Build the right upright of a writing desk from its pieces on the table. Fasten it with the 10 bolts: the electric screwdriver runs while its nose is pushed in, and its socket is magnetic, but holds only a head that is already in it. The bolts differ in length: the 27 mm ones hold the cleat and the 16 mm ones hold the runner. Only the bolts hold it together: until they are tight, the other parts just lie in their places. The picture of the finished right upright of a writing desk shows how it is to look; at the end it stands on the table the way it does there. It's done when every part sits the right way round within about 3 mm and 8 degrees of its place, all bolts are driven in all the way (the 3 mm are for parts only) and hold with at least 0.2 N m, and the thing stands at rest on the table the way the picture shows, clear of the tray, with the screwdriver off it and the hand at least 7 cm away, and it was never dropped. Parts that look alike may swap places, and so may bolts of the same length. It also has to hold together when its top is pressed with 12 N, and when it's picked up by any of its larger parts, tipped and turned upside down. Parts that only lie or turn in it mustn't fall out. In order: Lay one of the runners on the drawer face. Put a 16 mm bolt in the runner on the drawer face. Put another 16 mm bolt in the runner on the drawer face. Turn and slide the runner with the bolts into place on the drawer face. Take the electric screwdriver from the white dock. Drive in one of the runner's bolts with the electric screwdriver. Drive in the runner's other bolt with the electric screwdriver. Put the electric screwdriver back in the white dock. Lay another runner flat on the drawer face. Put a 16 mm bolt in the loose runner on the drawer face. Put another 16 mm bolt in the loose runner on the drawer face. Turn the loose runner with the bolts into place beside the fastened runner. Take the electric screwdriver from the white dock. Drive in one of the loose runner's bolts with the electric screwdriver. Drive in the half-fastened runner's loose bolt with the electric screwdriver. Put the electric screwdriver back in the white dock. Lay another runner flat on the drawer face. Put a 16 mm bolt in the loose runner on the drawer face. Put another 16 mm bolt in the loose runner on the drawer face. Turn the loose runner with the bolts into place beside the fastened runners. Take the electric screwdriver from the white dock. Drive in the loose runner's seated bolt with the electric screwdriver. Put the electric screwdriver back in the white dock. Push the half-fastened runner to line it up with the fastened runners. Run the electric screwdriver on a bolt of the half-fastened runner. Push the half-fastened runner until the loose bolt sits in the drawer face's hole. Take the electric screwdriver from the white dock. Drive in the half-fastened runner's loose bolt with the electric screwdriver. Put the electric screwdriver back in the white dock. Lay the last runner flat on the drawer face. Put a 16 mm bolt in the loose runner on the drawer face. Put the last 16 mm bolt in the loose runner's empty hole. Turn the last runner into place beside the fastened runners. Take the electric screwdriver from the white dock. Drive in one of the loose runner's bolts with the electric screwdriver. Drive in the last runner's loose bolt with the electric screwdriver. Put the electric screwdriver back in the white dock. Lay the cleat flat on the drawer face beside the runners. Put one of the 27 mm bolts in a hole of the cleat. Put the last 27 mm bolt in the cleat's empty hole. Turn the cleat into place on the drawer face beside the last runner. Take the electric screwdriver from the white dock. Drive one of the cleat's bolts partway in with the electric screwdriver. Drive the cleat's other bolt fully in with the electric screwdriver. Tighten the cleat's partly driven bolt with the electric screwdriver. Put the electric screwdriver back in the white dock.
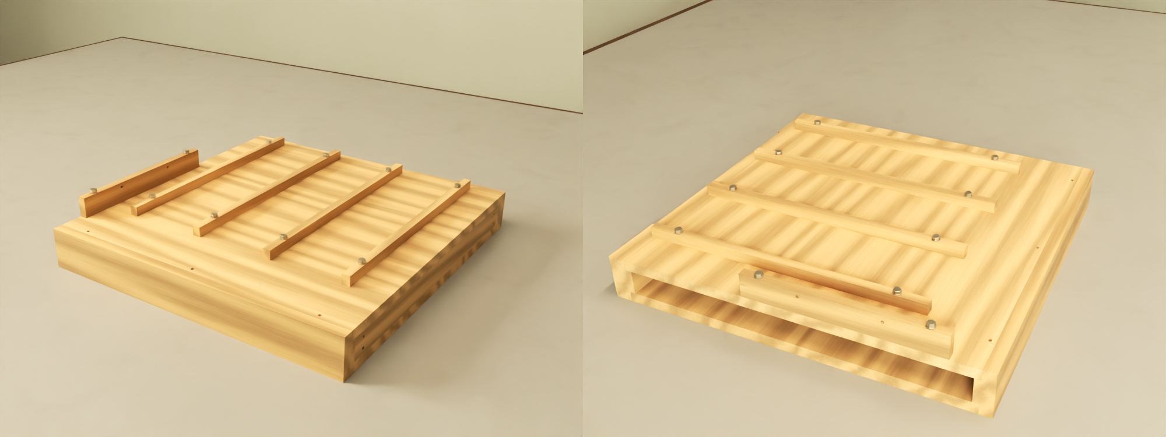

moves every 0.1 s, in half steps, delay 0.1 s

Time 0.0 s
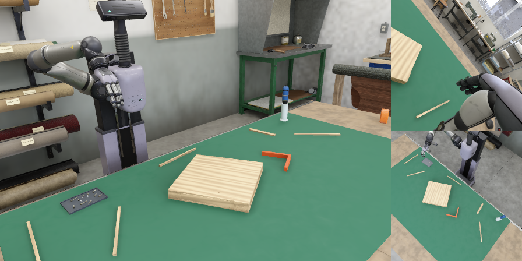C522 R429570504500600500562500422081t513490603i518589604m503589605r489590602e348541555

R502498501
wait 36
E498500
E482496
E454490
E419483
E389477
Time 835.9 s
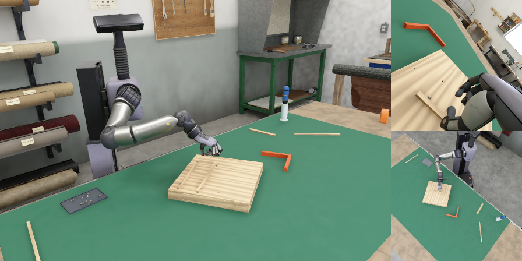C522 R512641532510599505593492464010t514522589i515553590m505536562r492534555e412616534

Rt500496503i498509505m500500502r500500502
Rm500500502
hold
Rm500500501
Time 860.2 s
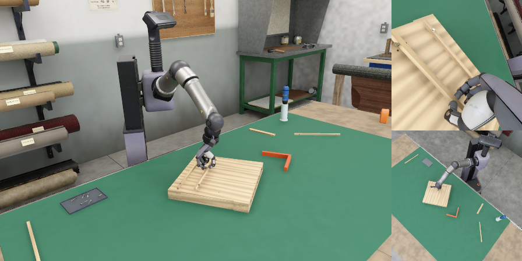C522 R509651523535593486414538535000t515531590i516549591m505537553r491536546e482560576

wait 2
R499498503e516498506
Re538498520
Re558500530
Re570508536
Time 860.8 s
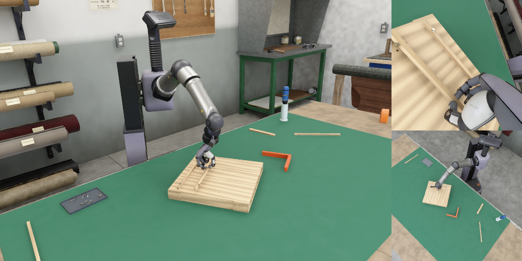C522 R509651523535593486414538535000t515531590i516549591m505537553r491536546e484559577

Re573516539
Re573524539
Re571532540
Re570538538
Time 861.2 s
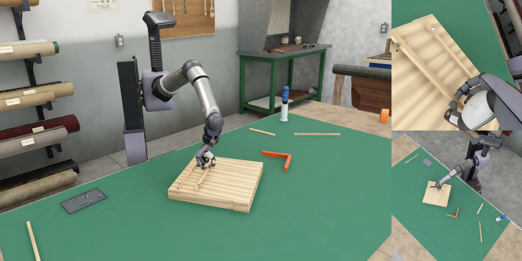C522 R509651523535593486414538535000t515531590i516549591m505537553r491536546e495561583

Re568546537
Re563554537
Re561564536
Re555572534
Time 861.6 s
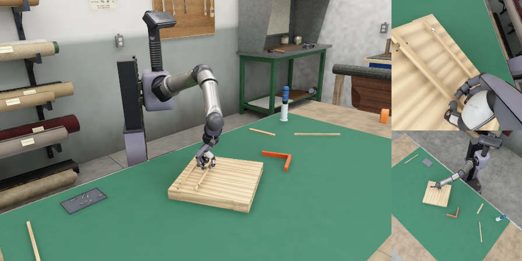C522 R509651523535593486414537535000t516531590i516549591m505537553r491536546e506567590

Re546576529
hold
hold
hold
